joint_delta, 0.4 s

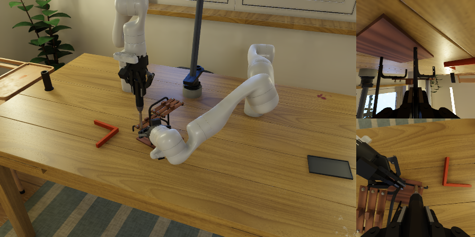R joints 54 26 29 87 -12 70 -29, 446 -62 248, 1 -1 -100, -10 -100 1, 30. L joints 171 -85 119 58 4 86 -68, 472 -6 96, -69 -59 -42, 64 -76 0, 6. Camera 1344 449 814, -77 -30 -57, -36 93 -1

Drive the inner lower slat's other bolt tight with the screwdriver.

R501492501484505523494490 L499497503505505492504494
